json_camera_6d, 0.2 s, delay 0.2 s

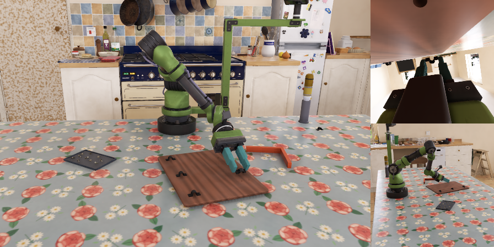R 162 126 897, 27 72 -64, 95 -9 30, 32. Camera 433, 1 -95 -31
{"arm": {"position": [0.162, 0.126, 0.897], "rotation": [-0.156, 0.690, 0.707, 0.951, -0.089, 0.296], "gripper": 0.032}}

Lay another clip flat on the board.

{"arm": {"position": [0.163, 0.128, 0.893], "rotation": [-0.157, 0.689, 0.707, 0.950, -0.090, 0.299], "gripper": 0.022}}
